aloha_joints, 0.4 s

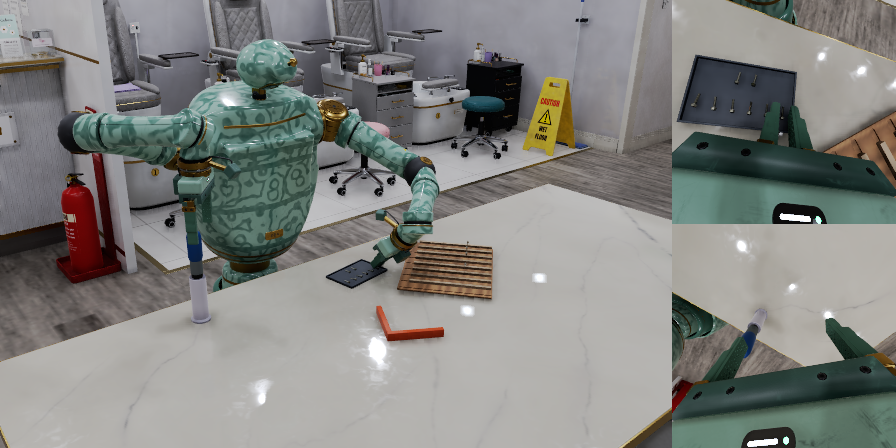R joints 148 64 -122 106 -108 115 -51, 465 -361 281, 0 0 -100, 76 -65 0, 110. L joints 73 33 -77 84 151 -136 -71, 411 178 25, -65 -7 -75, -10 99 0, 13. Torso joints 239. Base. Camera 1684 -902 816, -75 55 -38, 59 80 0
[1.266, 0.584, -1.339, 1.468, 2.642, -2.377, -1.231, 0.12, 2.577, 1.116, -2.137, 1.845, -1.886, 2.015, -0.898, 1.00, 0.239, 0.000, 0.000, 0.000]

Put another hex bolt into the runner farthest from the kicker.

[1.278, 0.551, -1.365, 1.442, 2.647, -2.416, -1.252, 0.08, 2.576, 1.114, -2.137, 1.844, -1.888, 2.013, -0.897, 1.00, 0.239, 0.000, 0.000, 0.000]
